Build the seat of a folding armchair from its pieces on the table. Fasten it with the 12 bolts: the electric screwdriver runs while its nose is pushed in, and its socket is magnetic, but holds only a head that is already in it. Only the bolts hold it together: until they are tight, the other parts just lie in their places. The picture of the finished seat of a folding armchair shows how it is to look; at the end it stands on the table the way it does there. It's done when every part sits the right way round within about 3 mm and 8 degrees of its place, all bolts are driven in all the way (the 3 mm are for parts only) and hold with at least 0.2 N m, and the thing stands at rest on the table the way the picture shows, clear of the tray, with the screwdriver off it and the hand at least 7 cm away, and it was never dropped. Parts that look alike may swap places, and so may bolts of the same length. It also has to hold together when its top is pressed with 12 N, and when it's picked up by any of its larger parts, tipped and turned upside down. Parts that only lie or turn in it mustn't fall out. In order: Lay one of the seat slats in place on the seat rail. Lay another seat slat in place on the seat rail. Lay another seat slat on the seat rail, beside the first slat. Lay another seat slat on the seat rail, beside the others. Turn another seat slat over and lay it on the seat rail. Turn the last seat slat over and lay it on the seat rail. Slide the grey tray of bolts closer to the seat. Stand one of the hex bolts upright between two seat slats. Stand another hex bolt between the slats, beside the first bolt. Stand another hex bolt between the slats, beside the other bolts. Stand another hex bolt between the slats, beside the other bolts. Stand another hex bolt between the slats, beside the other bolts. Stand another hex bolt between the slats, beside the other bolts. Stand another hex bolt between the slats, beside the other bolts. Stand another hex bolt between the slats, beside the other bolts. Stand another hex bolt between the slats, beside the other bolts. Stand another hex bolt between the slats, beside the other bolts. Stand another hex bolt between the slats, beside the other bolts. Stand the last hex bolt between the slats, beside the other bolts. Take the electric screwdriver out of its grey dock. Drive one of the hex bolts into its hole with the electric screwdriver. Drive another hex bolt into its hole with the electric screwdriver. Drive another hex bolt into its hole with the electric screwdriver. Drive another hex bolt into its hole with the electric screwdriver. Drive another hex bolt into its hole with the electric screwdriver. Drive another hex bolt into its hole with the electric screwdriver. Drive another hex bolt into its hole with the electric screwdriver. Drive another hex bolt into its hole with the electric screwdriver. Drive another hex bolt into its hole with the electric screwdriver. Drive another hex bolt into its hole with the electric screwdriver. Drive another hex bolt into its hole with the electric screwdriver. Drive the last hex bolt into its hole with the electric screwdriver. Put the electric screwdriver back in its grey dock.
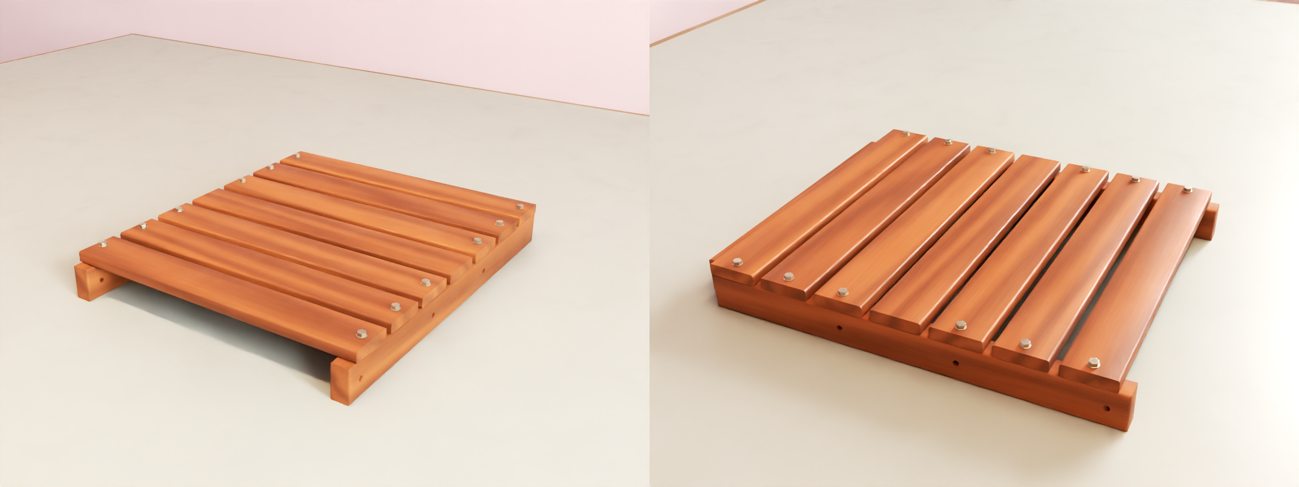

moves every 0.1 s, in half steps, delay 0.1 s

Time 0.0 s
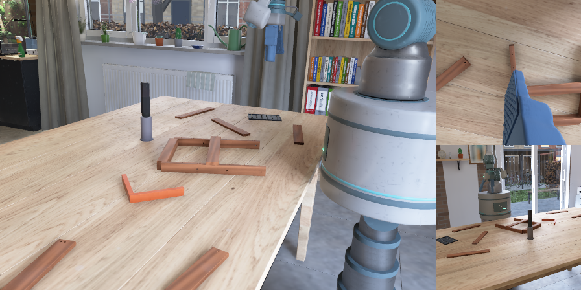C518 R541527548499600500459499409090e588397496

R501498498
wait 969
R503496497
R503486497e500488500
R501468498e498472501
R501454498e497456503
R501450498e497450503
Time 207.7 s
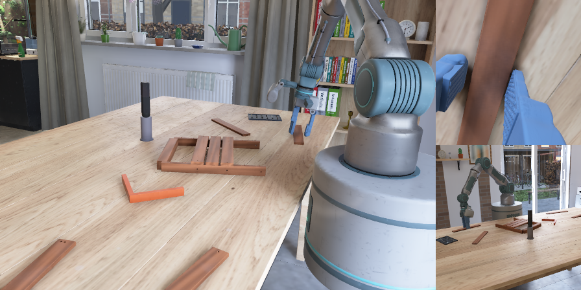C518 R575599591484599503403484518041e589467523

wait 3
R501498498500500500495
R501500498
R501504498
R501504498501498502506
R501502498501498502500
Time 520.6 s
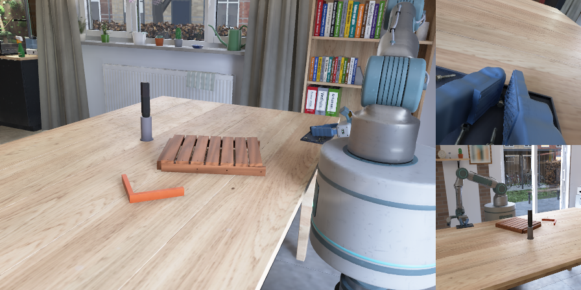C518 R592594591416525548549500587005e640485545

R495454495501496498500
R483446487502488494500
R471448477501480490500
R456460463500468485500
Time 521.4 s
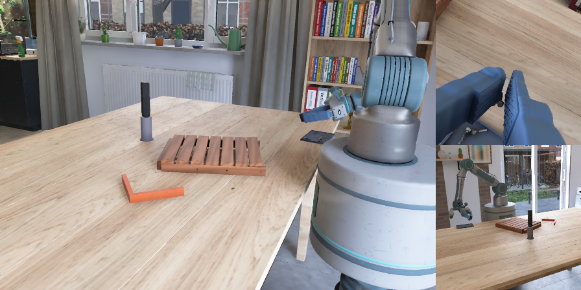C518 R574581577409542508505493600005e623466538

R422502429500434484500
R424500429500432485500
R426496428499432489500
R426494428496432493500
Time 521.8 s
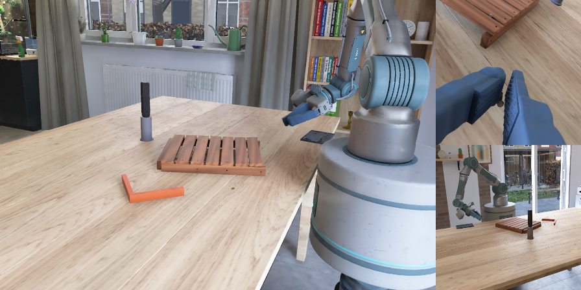C518 R557582562422551464456495590005e605465540

R427494432495432495500
R429496435492432498500
R429496435491432502500
R432496438489436503500
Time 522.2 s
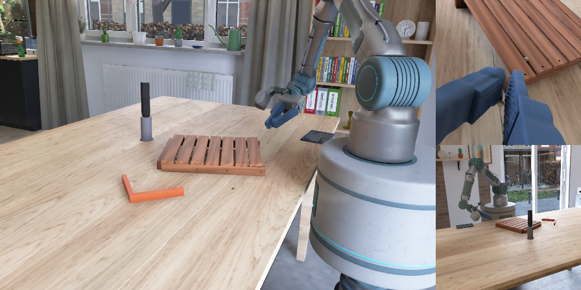C518 R540581548452550428417500556005e583470542

R435494443486442505500
R443500449486448505500
R450508455486456505500
R464514465488468505500
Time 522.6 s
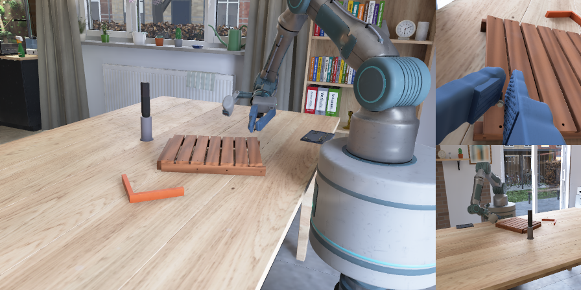C518 R527582537484541410402501518005e563480542

R477516477493478504500
R489514489497488503500
R497512495
R501506496
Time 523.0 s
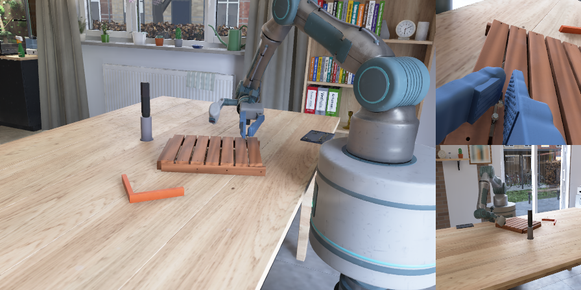C518 R524585534494538408400499507005e556486542

R501500496500502500500
R501498498
hold
hold
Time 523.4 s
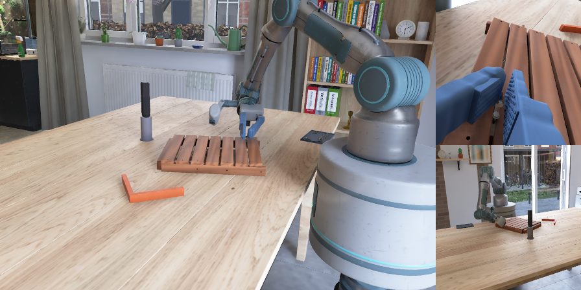C518 R524586534493538408400499507005e556486542

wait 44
R501498496
R502502494
R502504494
R501504496
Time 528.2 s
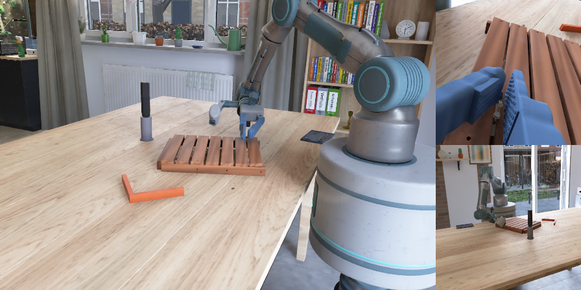C518 R524587533493538408400499507005e556487542

R501502496
hold
R502498499500500500503
hold
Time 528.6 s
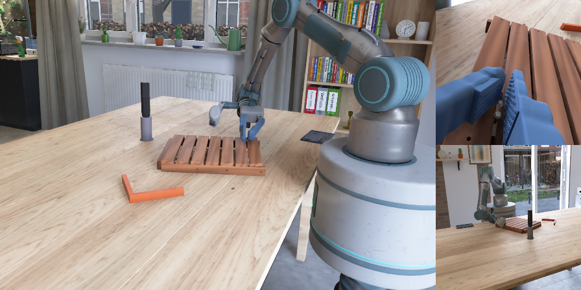C518 R524587533493538408400499507005e556487543

R501496498
R499492496
R501488496
R502486499
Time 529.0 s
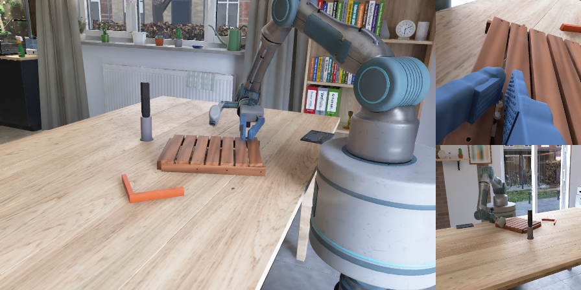C518 R524586533493537408400499507005e556486542

R502488499500500500516
R501494498
hold
hold
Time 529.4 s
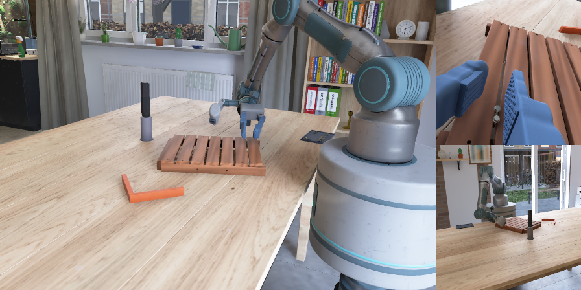C518 R524585533493537408400499507022e557485542

hold
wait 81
R501492498
R502484499
R508478502502506499500
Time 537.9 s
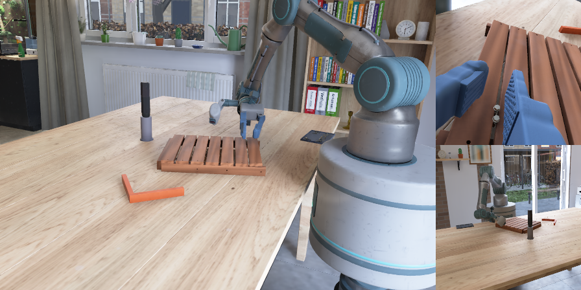C518 R524584533493537408400499507022e557484542

R515476506504514499490
R531476517507526498500
R544478529511538497500
R559486541514550495500
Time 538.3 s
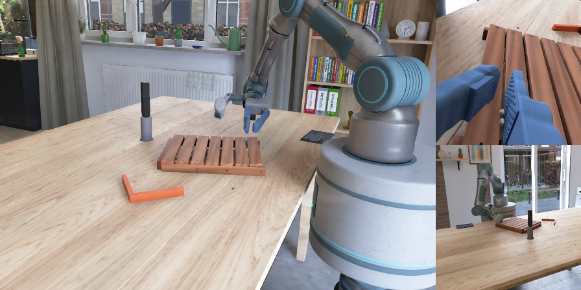C518 R529580536480541411402501522012e567476541

R570494548514558495500
R576500550511562497500
R574504547511562497500
R574504547509564498500
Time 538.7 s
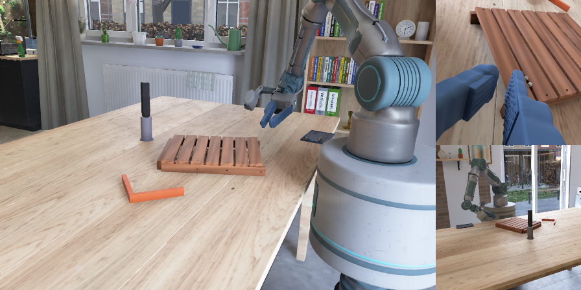C518 R544579547446549432421499562012e590466541

R576502550506566502500
R579504551505566505500
R579504553502566507500
R579502553501564511500
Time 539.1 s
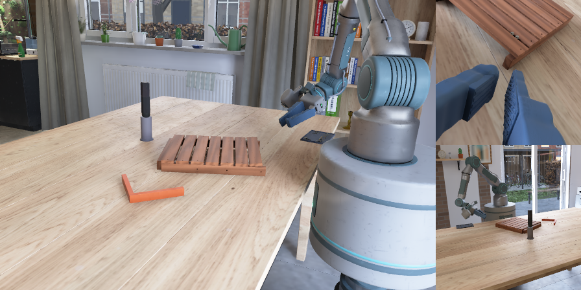C518 R561580559419550468461495592012e612463538

R577500550501562513500
R579500553498562516500
R582498556499562520500
R584496556498560522500
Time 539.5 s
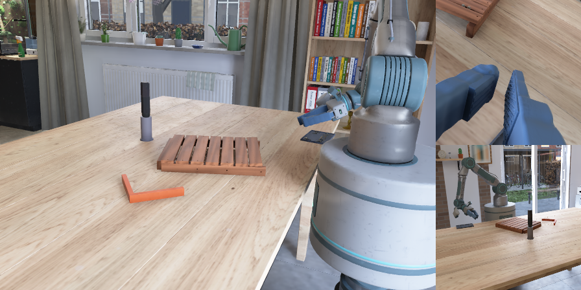C518 R579581571409540510509495600012e630466536

R581498553498556524500
R570504546499550525500
R562514540500544523500
R546524529500534516500
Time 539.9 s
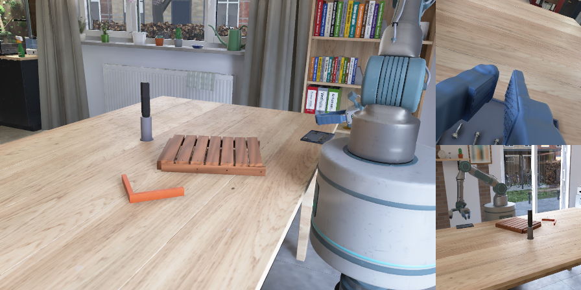C518 R596582582414525546547502588012e644475536

R530532521501522511500
R514532510500512506500
R503530503
R500522500
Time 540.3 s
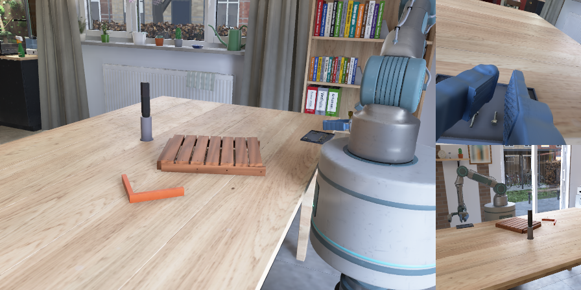C518 R602589586420518558559506580012e648484539

R498514499
R499508498
R499502498
hold
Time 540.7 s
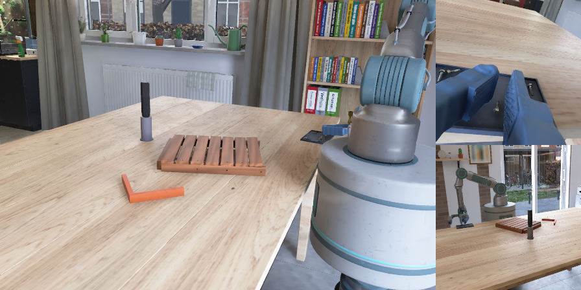C518 R602592586420519558559506580012e649486540

hold
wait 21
R499498498502500501503
R500500500502500501503
R500502500500500500503
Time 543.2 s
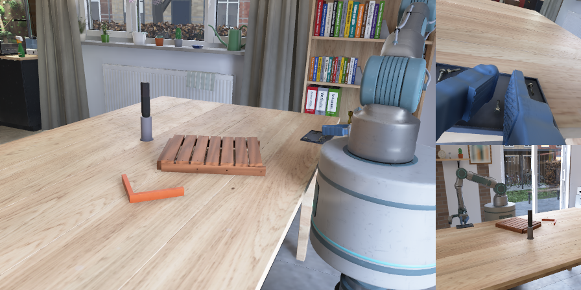C518 R602592586420518558559505580015e649487541

R499504498500500500494
R499506498
R501506498
R501506498
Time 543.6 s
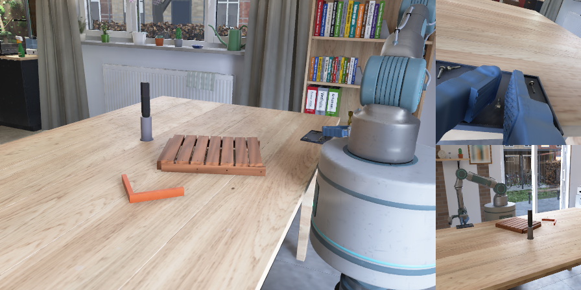C518 R602594586420518558559505580008e649488541

R499506498
R498506499
R500504500
R501498498
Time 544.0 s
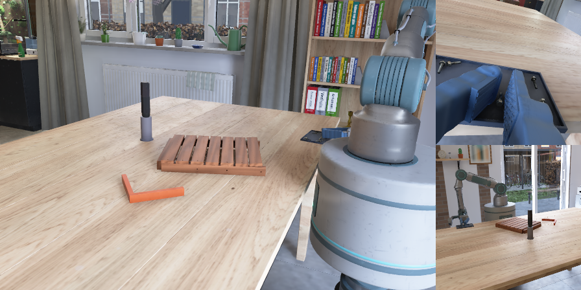C518 R602595586420518558559506580009e650490542

hold
hold
hold
hold
